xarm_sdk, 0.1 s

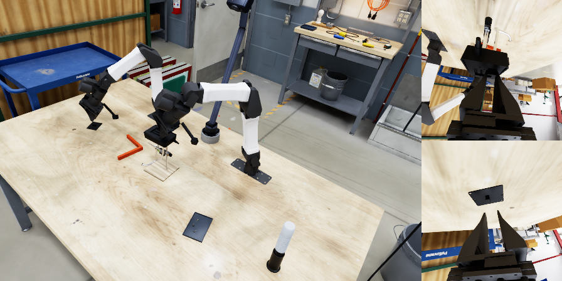R 362 -501 51, 27 -48 -83, 88 47 1, 23. L 359 24 216, 7 -66 -75, 99 11 0, 17. Camera 1019 725 921, -65 -46 -60, -63 77 9
right.set_servo_cartesian([361.7, -501.4, 51.0, 179.2, 33.7, 117.8])
right.set_gripper_position(264)
left.set_servo_cartesian([358.9, 24.4, 215.9, 180.0, 41.6, 96.0])
left.set_gripper_position(192)

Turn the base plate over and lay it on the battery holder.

right.set_servo_cartesian([361.8, -501.4, 51.1, 179.1, 33.7, 117.8])
left.set_servo_cartesian([359.4, 23.4, 215.7, 180.4, 40.3, 96.1])
left.set_gripper_position(79)
